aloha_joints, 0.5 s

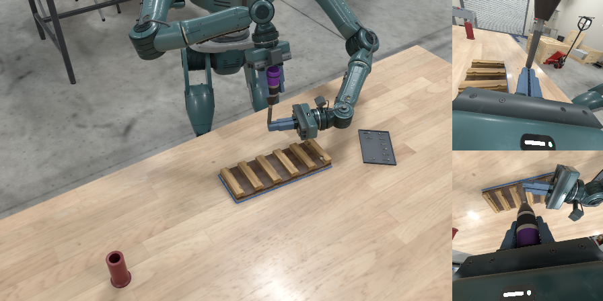R joints 83 18 -73 102 -115 96 -117, 488 -1 235, 39 11 -92, -26 96 0, 36. L joints 47 31 -66 72 -32 58 -102, 481 8 100, -8 -99 -8, -100 8 -1, 2. Torso joints 358. Base. Camera 1403 -338 949, -70 16 -70, 22 98 1
[0.812, 0.550, -1.155, 1.262, -0.558, 1.013, -1.776, 0.02, 1.456, 0.314, -1.277, 1.779, -2.010, 1.670, -2.038, 0.33, 0.358, 0.000, 0.000, 0.000]

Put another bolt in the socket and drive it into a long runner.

[0.811, 0.550, -1.153, 1.263, -0.555, 1.013, -1.778, 0.05, 1.453, 0.315, -1.281, 1.786, -2.012, 1.670, -2.031, 0.00, 0.358, 0.000, 0.000, 0.000]
